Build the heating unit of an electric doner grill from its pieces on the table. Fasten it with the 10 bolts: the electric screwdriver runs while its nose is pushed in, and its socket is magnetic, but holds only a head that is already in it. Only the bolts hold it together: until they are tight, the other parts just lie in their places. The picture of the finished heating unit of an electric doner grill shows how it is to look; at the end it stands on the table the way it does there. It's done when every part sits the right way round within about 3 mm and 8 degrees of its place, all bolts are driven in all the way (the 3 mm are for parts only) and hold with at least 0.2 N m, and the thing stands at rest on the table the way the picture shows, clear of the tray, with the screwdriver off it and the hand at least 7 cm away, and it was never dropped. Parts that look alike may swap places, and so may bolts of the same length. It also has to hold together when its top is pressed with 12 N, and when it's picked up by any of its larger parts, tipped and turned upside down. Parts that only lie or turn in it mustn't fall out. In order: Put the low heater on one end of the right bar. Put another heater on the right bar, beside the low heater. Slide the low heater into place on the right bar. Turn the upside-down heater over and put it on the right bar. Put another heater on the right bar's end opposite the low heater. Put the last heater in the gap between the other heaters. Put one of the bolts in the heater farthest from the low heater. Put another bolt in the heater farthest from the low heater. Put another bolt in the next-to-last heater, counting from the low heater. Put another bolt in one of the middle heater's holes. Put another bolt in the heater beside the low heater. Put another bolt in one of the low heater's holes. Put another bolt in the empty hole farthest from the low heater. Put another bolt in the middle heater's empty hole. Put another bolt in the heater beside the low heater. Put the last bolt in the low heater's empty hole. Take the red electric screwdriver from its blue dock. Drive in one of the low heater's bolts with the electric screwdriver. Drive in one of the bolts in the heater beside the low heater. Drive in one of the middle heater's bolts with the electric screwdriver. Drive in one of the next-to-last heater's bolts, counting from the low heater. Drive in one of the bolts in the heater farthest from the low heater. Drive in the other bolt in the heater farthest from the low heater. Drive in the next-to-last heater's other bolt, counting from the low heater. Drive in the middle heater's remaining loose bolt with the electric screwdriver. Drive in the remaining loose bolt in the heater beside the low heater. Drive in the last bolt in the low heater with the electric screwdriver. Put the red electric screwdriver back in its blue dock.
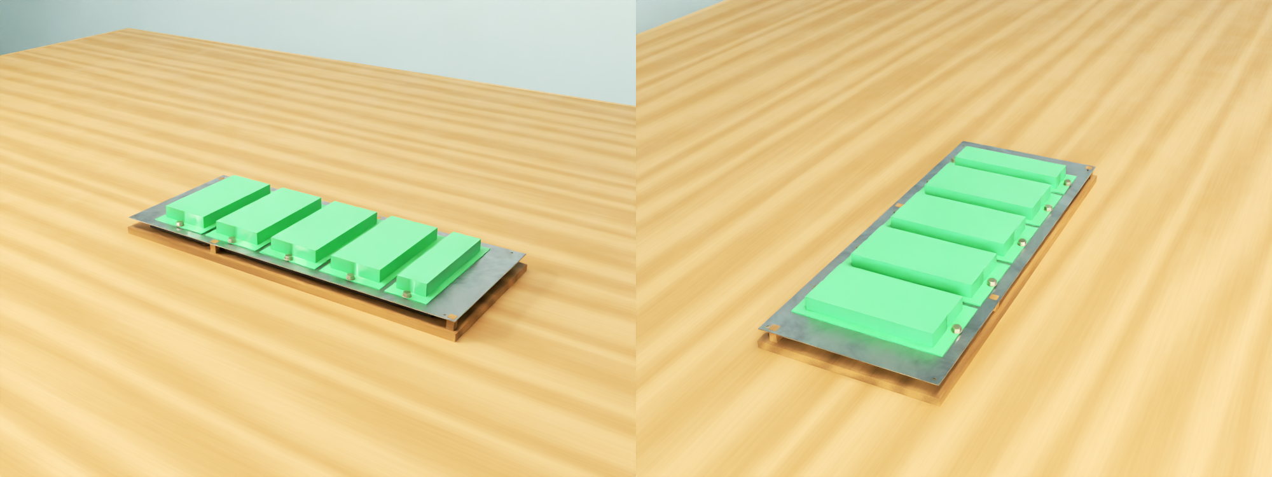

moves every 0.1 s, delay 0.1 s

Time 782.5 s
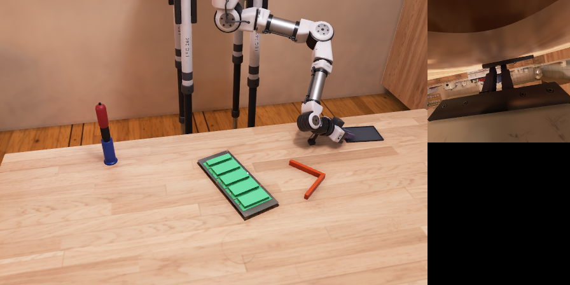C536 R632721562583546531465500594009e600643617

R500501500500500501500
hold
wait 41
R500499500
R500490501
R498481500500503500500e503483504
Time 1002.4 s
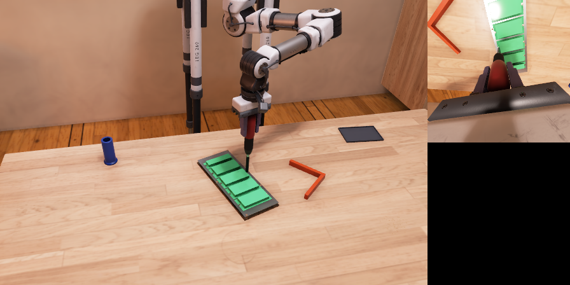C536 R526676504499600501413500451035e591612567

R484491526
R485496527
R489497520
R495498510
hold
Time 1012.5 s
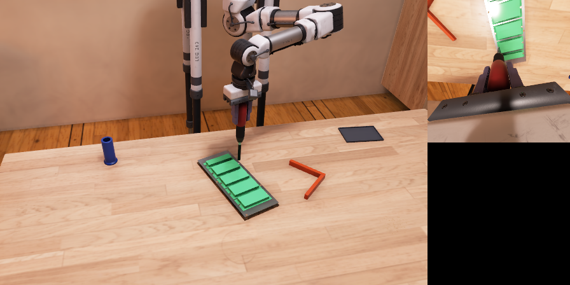C536 R521675515500600501413500451035e592610570

R500508501
R499506500
R500504500
R500502500
R500502500
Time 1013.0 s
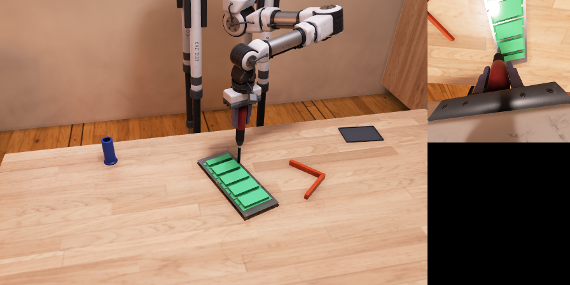C536 R521678515499600501413500451035e592612569

R500502499
R500502500
R499501501499500500500
R498501503
R498501503
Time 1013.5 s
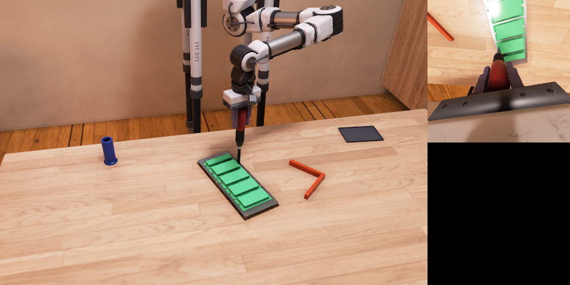C536 R520679515500600500413500451035e592612569

R499500503
R499500504
R499500504
R498499504
hold
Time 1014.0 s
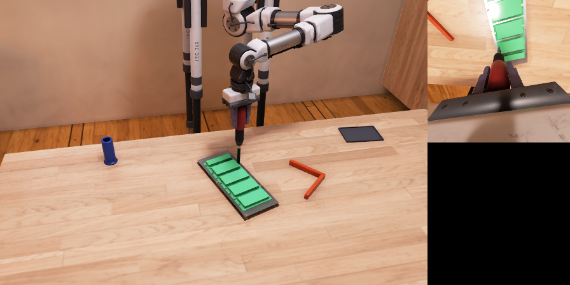C536 R520679517500600499413500451035e593611570

R500500499
R501499497
R501499497
R501499497
R501499498
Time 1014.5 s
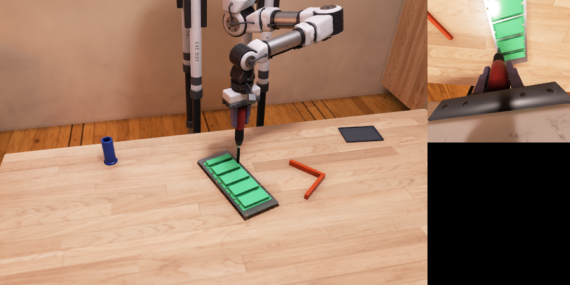C536 R520679516499600500413500451035e593612569

R502499499
hold
R500499500
R499500499
hold
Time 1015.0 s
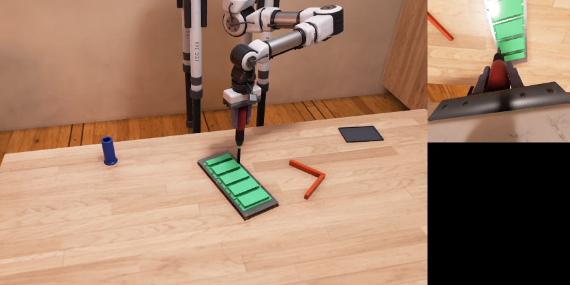C536 R520679516499600500413500451035e593612569

R501500499
hold
hold
R500501500
R500502500
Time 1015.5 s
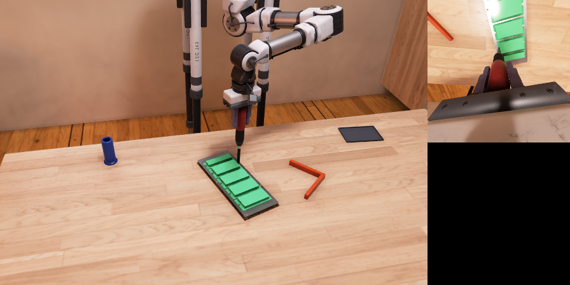C536 R520679516499600501413499451035e593612569

R500503500
R500504500
R500505500
R500505500
hold
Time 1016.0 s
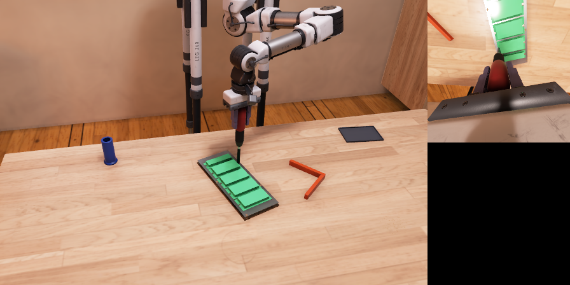C536 R520680516499600500413500451035e593612569

R500504499
hold
R501503499
hold
hold
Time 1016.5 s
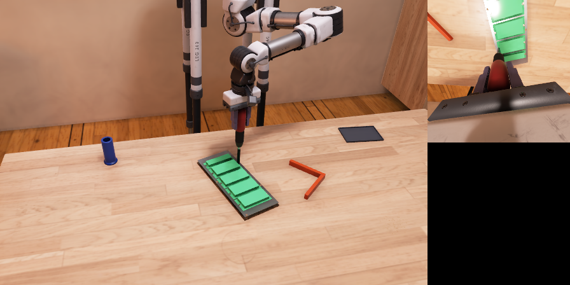C536 R520680516499600501413500451035e593613569

hold
hold
R500503500
hold
R500504500
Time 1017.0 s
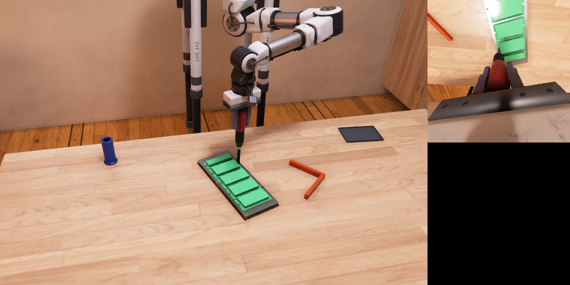C536 R520680516499600501413500451035e593613569

R500504500
hold
hold
hold
R500504499
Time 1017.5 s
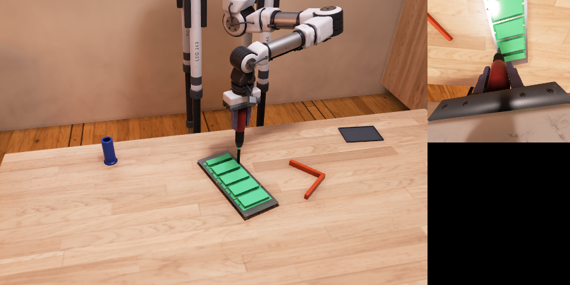C536 R520680516499600500413500451035e593613569

hold
hold
R501504500
hold
hold
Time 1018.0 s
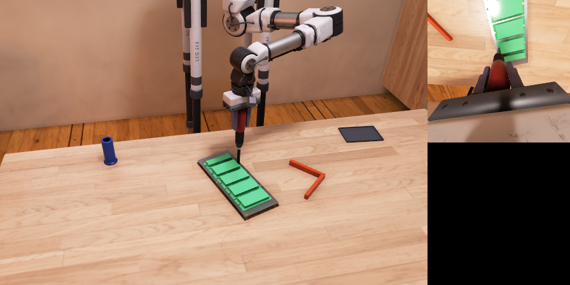C536 R520681516499600501413500451035e593613569

hold
hold
hold
hold
hold
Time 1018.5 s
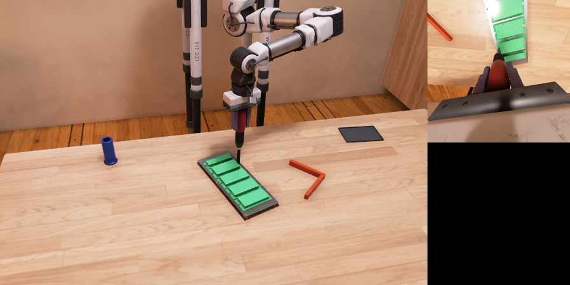C536 R520681516499600501413499451035e593613569

hold
hold
hold
hold
hold
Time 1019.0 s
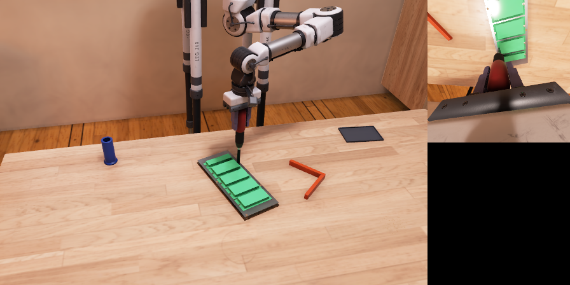C536 R520681516499600501413500451035e593613569

hold
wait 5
R500499499
R500494499
R500488499
R500481500
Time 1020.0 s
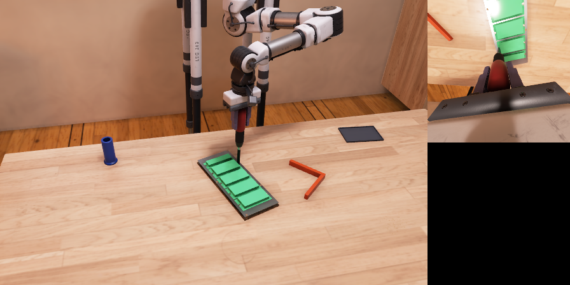C536 R520680516499600501413500451035e593612569

R497481509
R491487521
R488492524
R489495519
R493498511
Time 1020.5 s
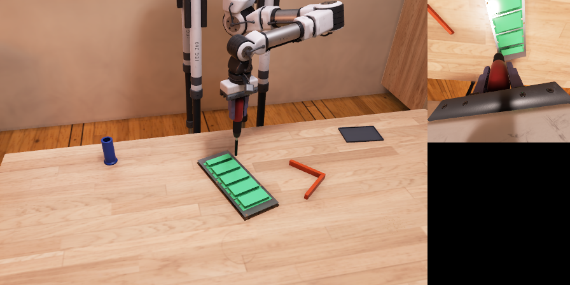C536 R517673523500600500413500451035e593608571

hold
hold
R500499500
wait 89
R499502502
R498506505
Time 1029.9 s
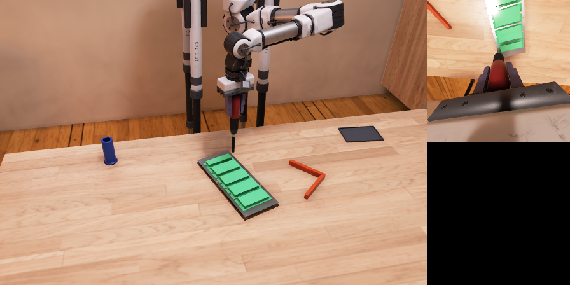C536 R516673524499600500413500451035e593608571

R497509505
R499508503
R500507501
R500505500
R498504500
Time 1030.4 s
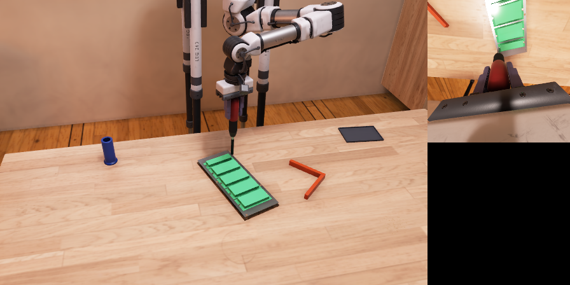C536 R515678526500600500413500451035e593610571

R498502499
R499501499
R500501499
R499501500
R499500502
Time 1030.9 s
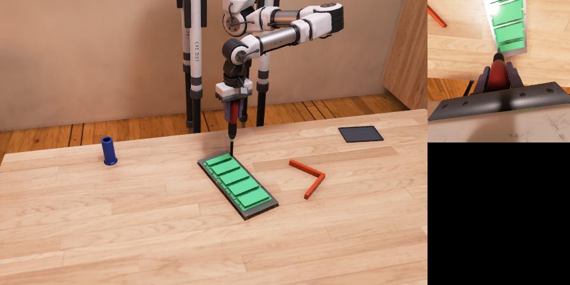C536 R515679526499600500413500451035e593610570

R499500503
R500500504
R500499504
R499499504501500501500
R499498504
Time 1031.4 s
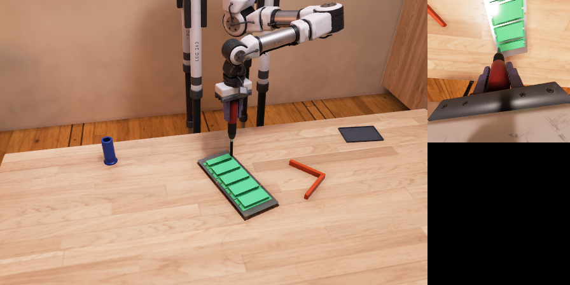C536 R514679527500600499413499451035e593610571

hold
hold
R498498501
R499497500
R500497499
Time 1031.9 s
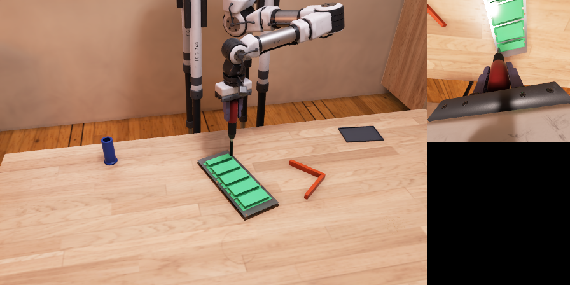C536 R514679527500600498413499451035e593610571

hold
R501497500
R500498500
R499500500
hold
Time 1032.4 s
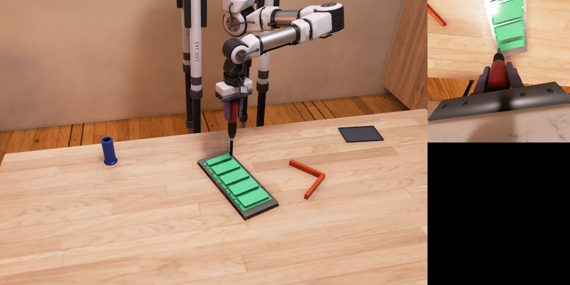C536 R514679527499600500413499451035e593610571

R499500499
hold
R501501499
hold
R500502500
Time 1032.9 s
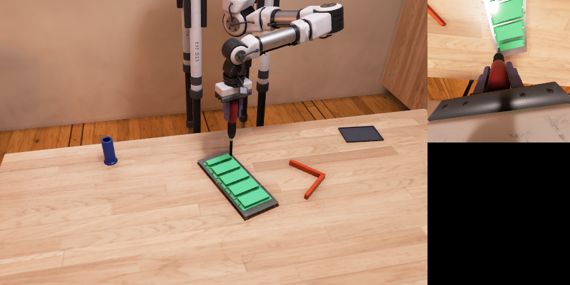C536 R514679526499600501413499451035e593611570

R500503500
R500504500
R501504499
R500505499
R500506499
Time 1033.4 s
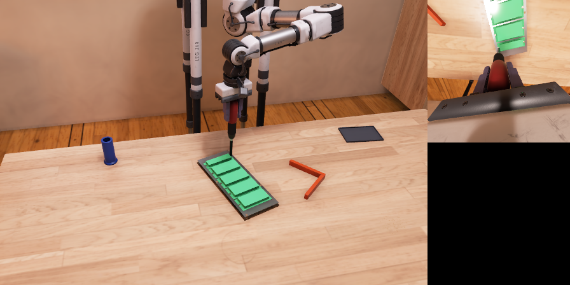C536 R514679526499600501413499451035e593611570

hold
R499505499
hold
R499504500
hold
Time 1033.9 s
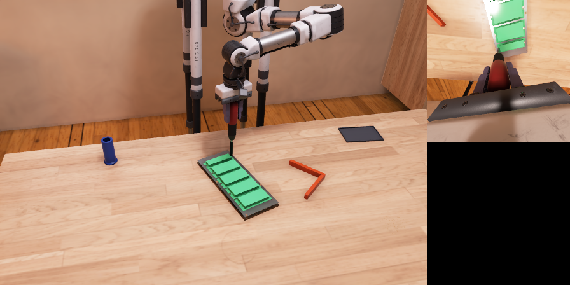C536 R514680526500600501413500451035e593611570

hold
hold
hold
hold
hold
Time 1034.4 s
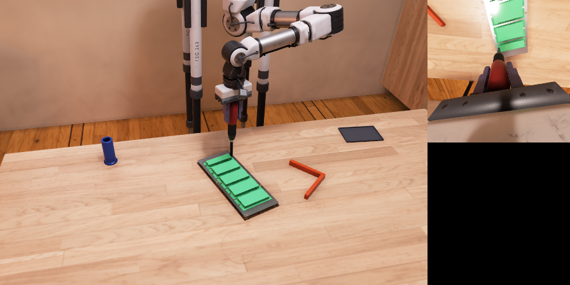C536 R514680526500600501413500451035e593611570

R500504500
hold
R500504500
R500504500
R500505500
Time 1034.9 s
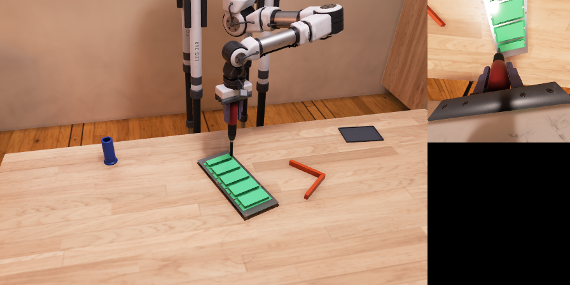C536 R514681526499600500413500451035e593611570

hold
hold
hold
hold
hold
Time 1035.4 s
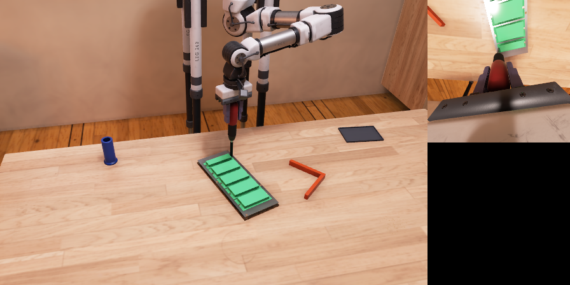C536 R514681526499600500413500451035e593611570

hold
hold
hold
hold
hold
